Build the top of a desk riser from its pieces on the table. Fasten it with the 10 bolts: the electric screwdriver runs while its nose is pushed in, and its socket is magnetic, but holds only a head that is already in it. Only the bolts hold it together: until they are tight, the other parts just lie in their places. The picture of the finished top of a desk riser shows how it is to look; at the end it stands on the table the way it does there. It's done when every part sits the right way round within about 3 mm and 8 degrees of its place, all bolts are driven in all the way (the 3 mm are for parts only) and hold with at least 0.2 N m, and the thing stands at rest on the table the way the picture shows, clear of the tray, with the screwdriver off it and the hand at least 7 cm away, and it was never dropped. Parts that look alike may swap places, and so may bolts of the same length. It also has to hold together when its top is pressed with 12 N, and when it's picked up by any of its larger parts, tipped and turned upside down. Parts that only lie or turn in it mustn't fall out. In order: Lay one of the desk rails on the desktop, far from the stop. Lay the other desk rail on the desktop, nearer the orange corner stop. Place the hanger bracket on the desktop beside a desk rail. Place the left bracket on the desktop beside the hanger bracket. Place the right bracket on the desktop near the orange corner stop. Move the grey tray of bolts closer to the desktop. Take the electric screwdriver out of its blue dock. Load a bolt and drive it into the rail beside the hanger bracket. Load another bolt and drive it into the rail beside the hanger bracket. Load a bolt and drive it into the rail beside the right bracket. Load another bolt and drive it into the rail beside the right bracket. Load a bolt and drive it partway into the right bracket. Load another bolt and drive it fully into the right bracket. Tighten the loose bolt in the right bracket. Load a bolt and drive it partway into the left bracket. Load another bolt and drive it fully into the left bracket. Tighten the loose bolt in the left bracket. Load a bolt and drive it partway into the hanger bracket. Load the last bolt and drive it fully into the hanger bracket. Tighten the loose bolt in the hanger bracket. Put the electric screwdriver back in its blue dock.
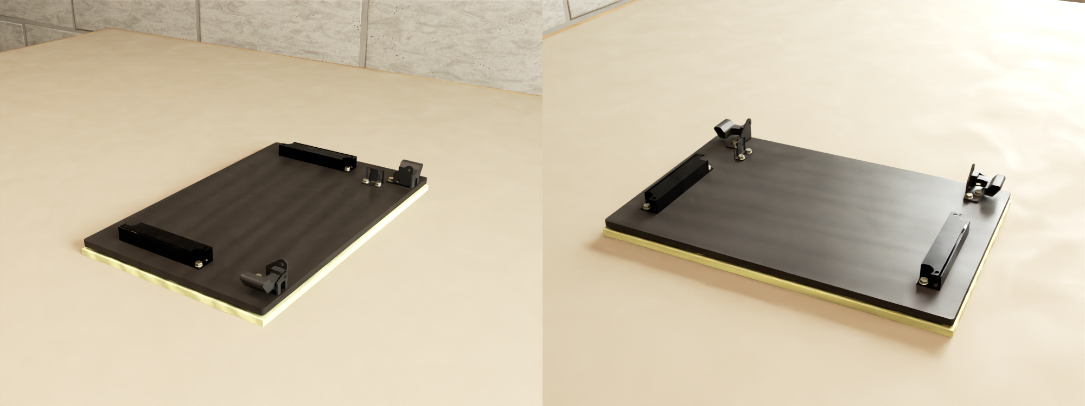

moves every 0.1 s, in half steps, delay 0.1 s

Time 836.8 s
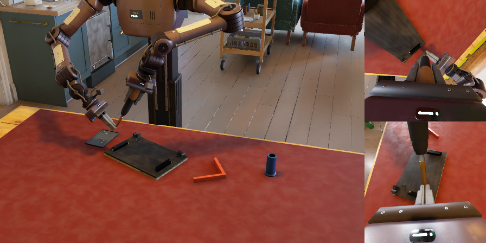C528 R426721657567571479470500405002e355647738 L445688651453587514413457476034e546605662

L501498503512478497500
L501498503503494499500
L501498503496506500500
L501498503493514501500
hold
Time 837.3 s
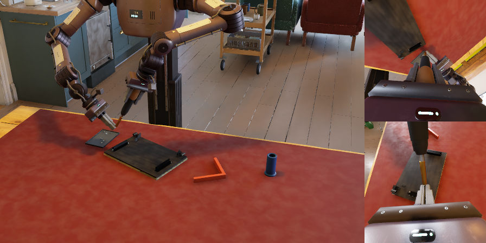C528 R426721657567571479470500405002e355647738 L445688651453587514415459466034e546605662

L501498503497504501500
hold
hold
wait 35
R501498503500500500514 L499498502
hold
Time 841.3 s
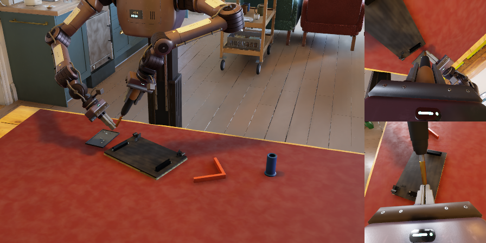C528 R426721657567571479470500405002e355647738 L445688651453587515414458470034e546605662

hold
hold
hold
hold
hold
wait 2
